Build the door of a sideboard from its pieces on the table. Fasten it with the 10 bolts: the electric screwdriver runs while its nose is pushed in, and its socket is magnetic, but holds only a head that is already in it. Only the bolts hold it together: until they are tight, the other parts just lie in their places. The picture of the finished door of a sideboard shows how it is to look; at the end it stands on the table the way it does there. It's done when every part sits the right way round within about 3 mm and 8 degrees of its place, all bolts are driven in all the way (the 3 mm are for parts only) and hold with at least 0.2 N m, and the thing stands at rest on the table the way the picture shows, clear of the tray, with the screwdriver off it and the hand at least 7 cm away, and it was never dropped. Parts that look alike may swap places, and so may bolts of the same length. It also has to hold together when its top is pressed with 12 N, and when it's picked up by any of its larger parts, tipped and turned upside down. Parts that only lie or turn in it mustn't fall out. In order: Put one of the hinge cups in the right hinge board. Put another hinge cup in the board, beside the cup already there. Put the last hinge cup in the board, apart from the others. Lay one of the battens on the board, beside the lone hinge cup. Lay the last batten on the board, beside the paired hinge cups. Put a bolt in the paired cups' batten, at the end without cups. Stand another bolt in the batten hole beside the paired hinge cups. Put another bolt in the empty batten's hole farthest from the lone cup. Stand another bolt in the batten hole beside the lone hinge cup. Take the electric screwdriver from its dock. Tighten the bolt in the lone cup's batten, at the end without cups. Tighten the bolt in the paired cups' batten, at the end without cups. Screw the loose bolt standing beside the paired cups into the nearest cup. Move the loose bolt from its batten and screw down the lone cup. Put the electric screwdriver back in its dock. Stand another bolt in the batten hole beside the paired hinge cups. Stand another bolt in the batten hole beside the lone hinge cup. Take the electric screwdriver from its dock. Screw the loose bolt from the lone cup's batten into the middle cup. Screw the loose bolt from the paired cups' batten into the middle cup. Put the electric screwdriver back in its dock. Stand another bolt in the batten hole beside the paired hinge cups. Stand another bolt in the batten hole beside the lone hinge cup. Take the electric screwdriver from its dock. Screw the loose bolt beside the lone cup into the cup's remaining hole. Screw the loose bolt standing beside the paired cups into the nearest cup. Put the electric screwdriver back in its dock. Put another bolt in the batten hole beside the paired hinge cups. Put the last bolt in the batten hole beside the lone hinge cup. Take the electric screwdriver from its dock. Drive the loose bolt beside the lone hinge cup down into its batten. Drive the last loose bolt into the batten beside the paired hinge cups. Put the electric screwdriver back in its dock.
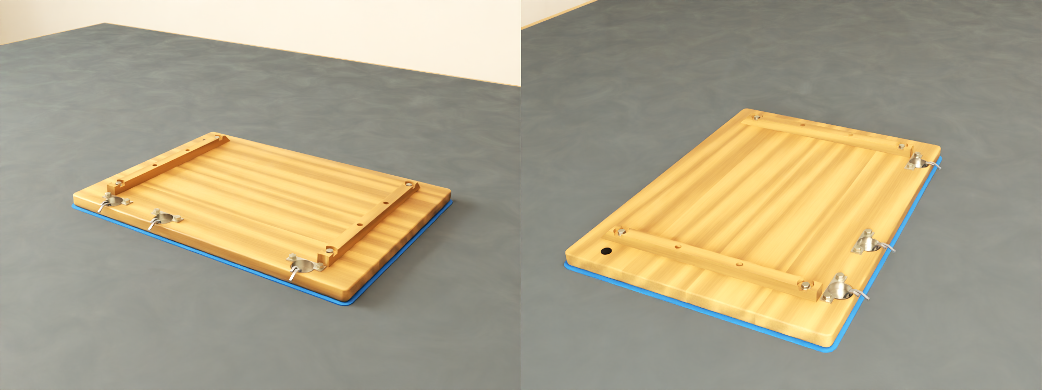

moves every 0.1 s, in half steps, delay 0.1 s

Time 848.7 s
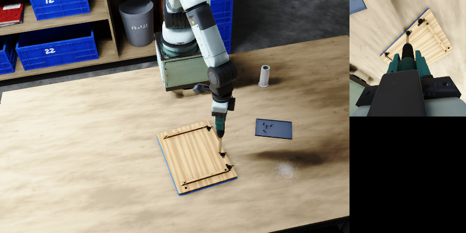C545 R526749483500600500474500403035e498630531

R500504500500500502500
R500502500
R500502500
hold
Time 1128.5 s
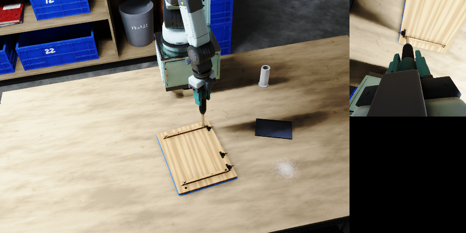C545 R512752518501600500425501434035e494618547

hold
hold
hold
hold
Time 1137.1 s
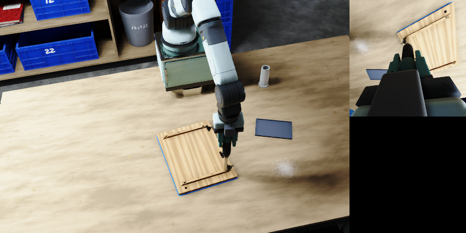C545 R530749460500600500400500495035e509642522

R498498499500462500500
R500498500500462500500
R500500500500462500500
R500502500498460500500
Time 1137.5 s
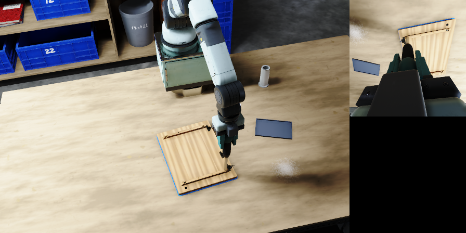C545 R530750460500600500406500466035e506642521

R500502500500462500500
R500504498500462500500
R500502498500462500500
R500502500498472500500
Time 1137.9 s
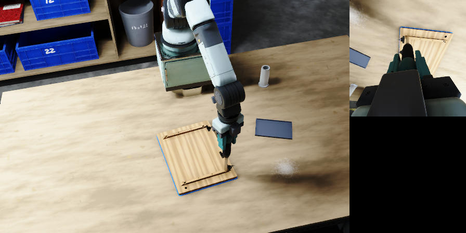C545 R530750460501600501419501441035e503643520

R500502500498488500500
hold
hold
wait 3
Re515498505
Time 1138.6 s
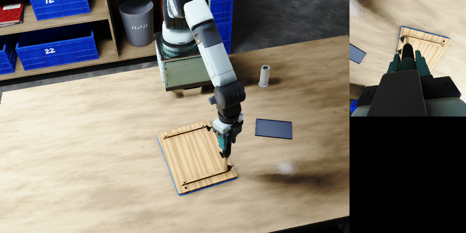C545 R530750460500600500425501434035e502643520

hold
hold
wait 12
R500506500
R500508500
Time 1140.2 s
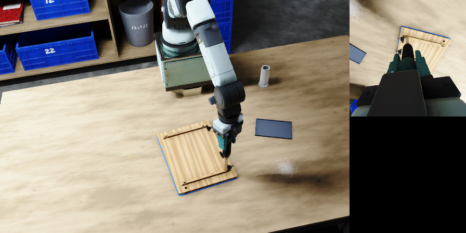C545 R530750460501600500425501434035e504642521

hold
R500508500
hold
hold
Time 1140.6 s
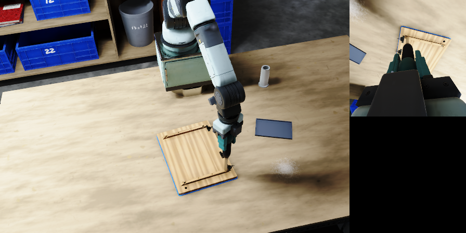C545 R530750460501600500425501434035e504643520

R500508500
hold
R500508500
R500508500
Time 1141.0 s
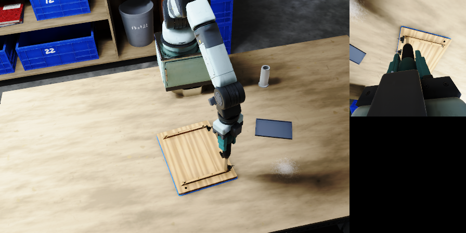C545 R530751460501600500425501434035e504643520

hold
R500510500
hold
hold
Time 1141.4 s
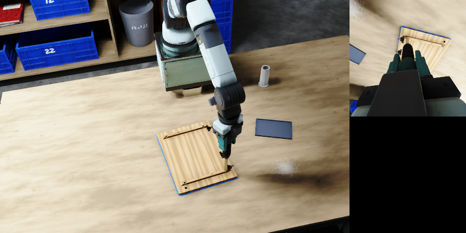C545 R530751460500600500425501434035e504643520

hold
hold
hold
R498510500
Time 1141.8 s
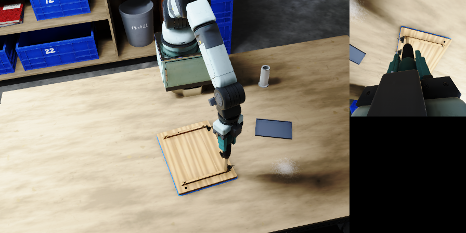C545 R530751460500600500425501434035e504643520

hold
hold
R500508500
hold
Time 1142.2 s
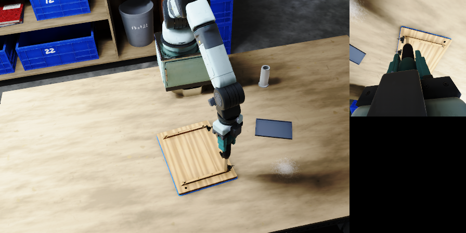C545 R530751460501600500425501434035e504643520

R500510500
hold
hold
hold
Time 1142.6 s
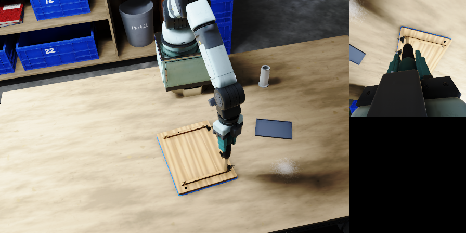C545 R530751460501600501425501434035e504643520

hold
hold
hold
hold
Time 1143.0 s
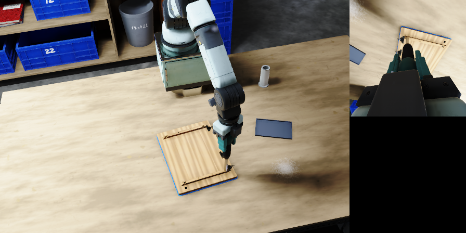C545 R530751460501600501425501434035e504643520

R500510500
hold
hold
hold
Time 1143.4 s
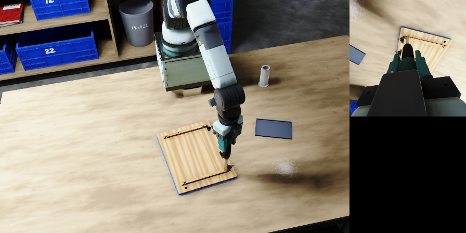C545 R530752460501600501425501434035e504644520

hold
hold
hold
hold
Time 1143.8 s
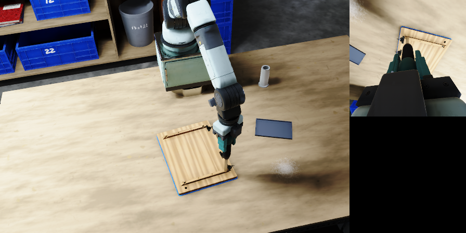C545 R530752460501600501425501434035e504644520

R500510500
hold
hold
hold
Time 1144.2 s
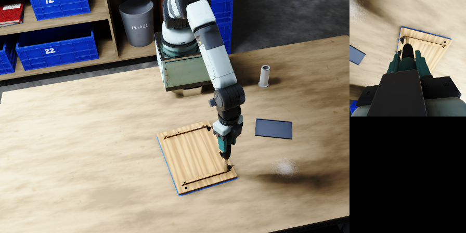C545 R530752460500600501425501434035e504644520

hold
hold
Re513502501
hold
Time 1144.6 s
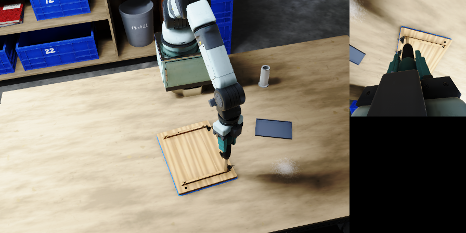C545 R530752460500600501425501434035e504644520

hold
hold
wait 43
R498508500
R500502500
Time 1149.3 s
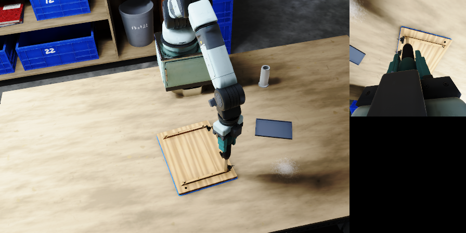C545 R530752460500600501425501434035e506644520

R500496498500500500500
R500492498
R500492500
R500488500
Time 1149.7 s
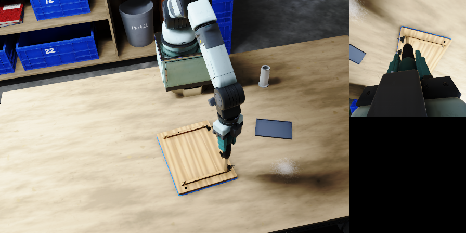C545 R530751460501600501425501434035e505643520

R500482500
R500476500
R505472505
R511460512
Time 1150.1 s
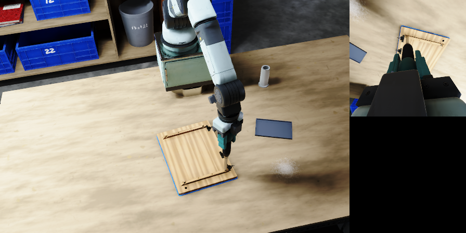C545 R530747460500600500425501434035e505642521

R516450525
R527440543
R537440559500498500500
R543446570
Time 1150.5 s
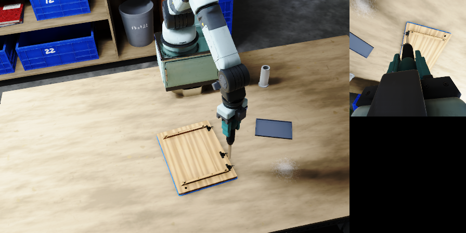C545 R534737467501600500425501434035e506635528

R547452577
R548456581500498500500
R546460582
R546466582
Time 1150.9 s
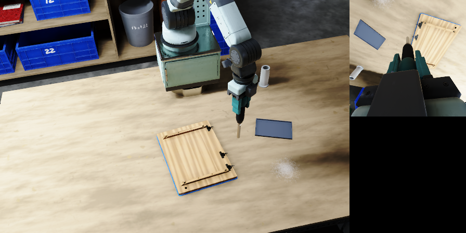C545 R544727483501600500426500433035e509624540

R547468586502498500500
R545472588
R546474590500498500500
R544478590
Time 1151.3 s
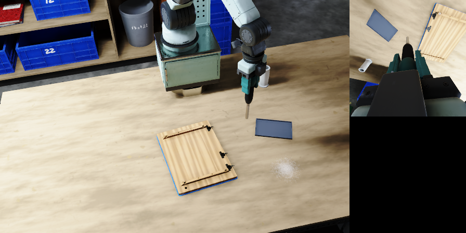C545 R553721501501600500426501432035e510618552

R539480589
R540482591500498500500
R540484593
R539486596
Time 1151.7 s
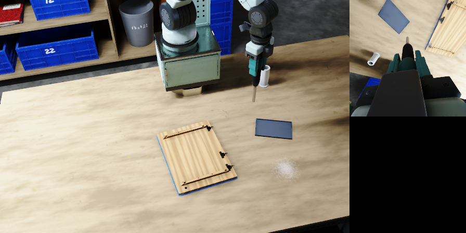C545 R562717521501600499427500431035e511613564

R536488592502498501500
R536490594
R534492593500498500500
R533492595
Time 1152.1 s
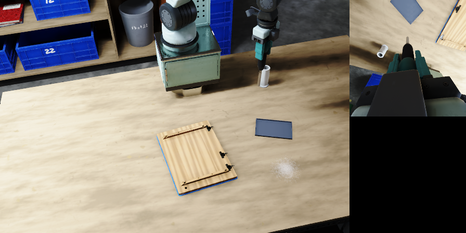C545 R570715541500600500428500430035e511611572

R533492595500498500500
R533496597
R535500595500498500500
R534504593
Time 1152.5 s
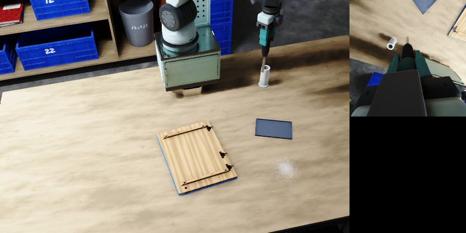C545 R577715561500600499429499430035e512610578

R532508591
R527514578502498500500
R522520567
R516524550
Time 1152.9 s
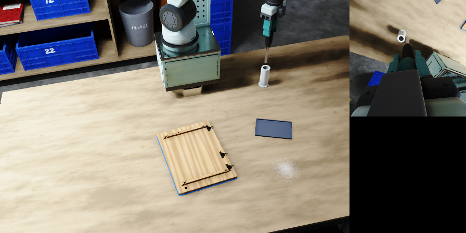C545 R583717578500600499430499429035e517610581

R511524538
R507520521
R504516509
hold
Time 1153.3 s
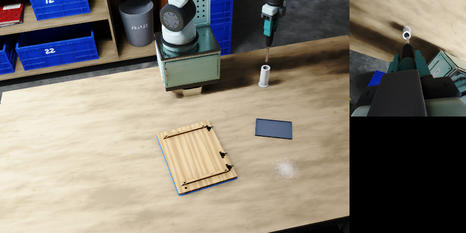C545 R586722585500600499430500429035e522612581

hold
R502498500
hold
hold
hold
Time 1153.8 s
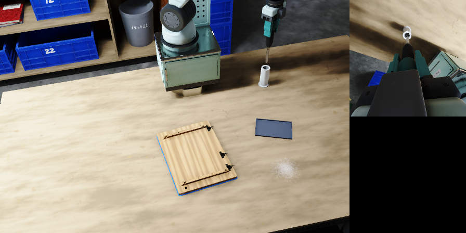C545 R586723585500600500430500429035e523613581

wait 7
R500502500
R500510500
R500524500
R500538498
R500552500
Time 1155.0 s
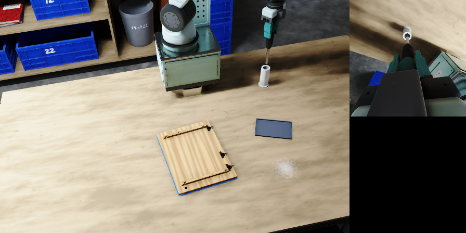C545 R586726585500600499430500429035e525613580

R500566500
R500572502
R500570502
R500558502
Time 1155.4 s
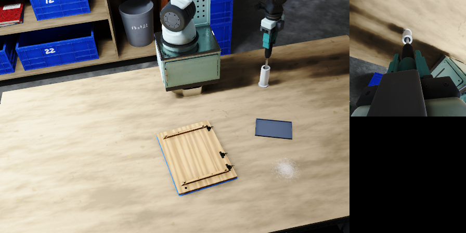C545 R586739585500600499430499429035e534618577

R500546500
R498532500
R498520500
R500508500
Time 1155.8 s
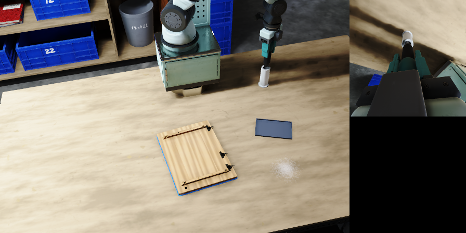C545 R586750585500600499430500429035e542623577

R500502500
hold
hold
hold
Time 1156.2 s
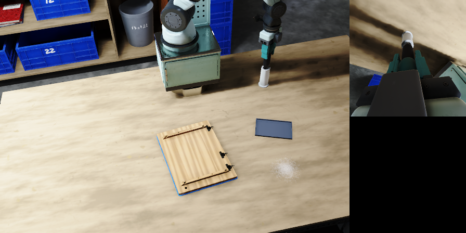C545 R586751585500600499430500429035e543624577

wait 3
R500500502
R500502502
R500506500
R502508500
R500510500
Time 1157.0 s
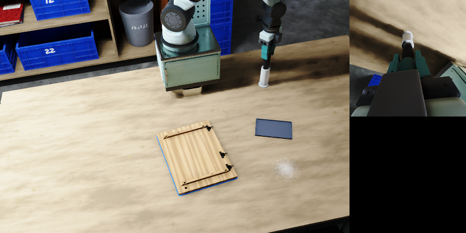C545 R586752585500600499430500429035e544624577

R500510500
R500508500
R500506500
R500504500
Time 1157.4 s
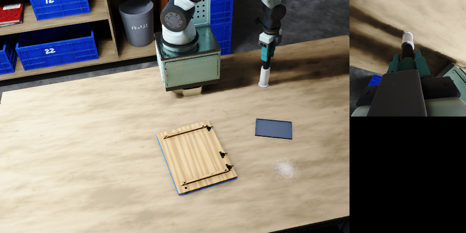C545 R586754586500600499430499429035e546625577

hold
R500502500
hold
R500500500
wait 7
Re503498522
R500502500500500500527
hold
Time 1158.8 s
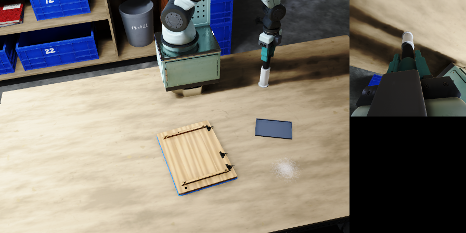C545 R586754586500600500430500429035e546625579

hold
hold
hold
hold
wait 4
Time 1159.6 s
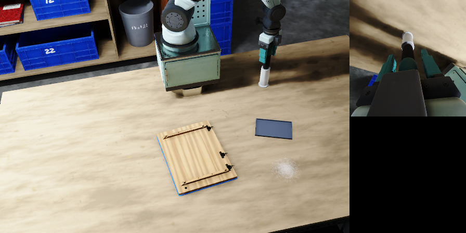C545 R586755586500600499430499429062e546625580

hold
R500498500
R500492500
R500482500
R500470500
R500456498
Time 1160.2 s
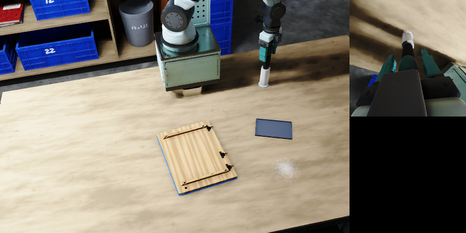C545 R586752586500600499430500429062e545624580

R501442498
R502432500
R500432500
R498438500
